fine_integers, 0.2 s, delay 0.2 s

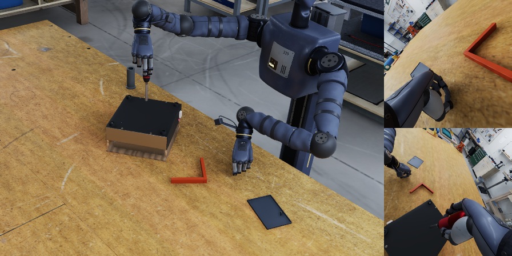R 657 -154 319, -4 -9 -100, 43 90 -9, 22, tips 15 29 124, 23 67 125, 6 66 124, -10 43 56, -22 42 51. L 465 198 0, 0 0 -100, -65 -76 0, 0, tips 18 -41 106, 19 -53 108, 6 -45 63, -10 -43 56, -22 -42 51. Base. Camera 1475 1273 1152, -49 -67 -55, -83 56 6
65723,-15445,31931,-6864,-30444,1447,2198,1525,2942,12356,2325,6651,12497,582,6629,12417,-1047,4257,5596,-2187,4185,5084,46490,19831,21,-29460,10848,30,0,1787,-4115,10645,1898,-5316,10798,636,-4478,6318,-975,-4315,5599,-2220,-4169,5065,0,0,0

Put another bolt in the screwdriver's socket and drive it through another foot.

65684,-15470,32072,-6867,-30449,1441,725,1525,4642,11756,2241,5795,12258,630,5893,12165,-1025,4235,5620,-2144,4182,5079,46518,19931,-264,-29444,10831,30,13,1887,-4815,10245,1998,-4616,10298,633,-4483,6314,-983,-4328,5589,-2195,-4171,5055,1,1,-3
